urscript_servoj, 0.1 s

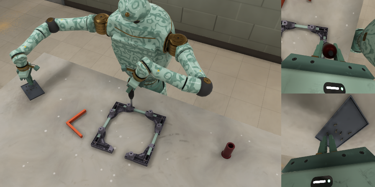R joints 100 71 -93 72 -119 97 -149, 531 -551 29, -1 1 -100, 86 51 0, 8. L joints 99 48 -68 129 130 -97 20, 421 100 174, 0 -43 -90, -100 0 0, 32. Torso joints 183. Base. Camera 1201 548 1134, -60 -30 -74, -44 90 0
servoj([1.7368, 1.2424, -1.6160, 1.2592, -2.0707, 1.6983, -2.6079]) # right
rq_move(236) # right
servoj([1.7210, 0.8426, -1.1850, 2.2524, 2.2713, -1.6968, 0.3577]) # left
rq_move(182) # left
set_torso([0.183])
set_base([0.000, 0.000, 0.0000])

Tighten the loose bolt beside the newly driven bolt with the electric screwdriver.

servoj([1.7369, 1.2434, -1.6160, 1.2606, -2.0707, 1.6983, -2.6074]) # right
rq_move(234) # right
servoj([1.7233, 0.8437, -1.1831, 2.2511, 2.2786, -1.6969, 0.3571]) # left
rq_move(205) # left
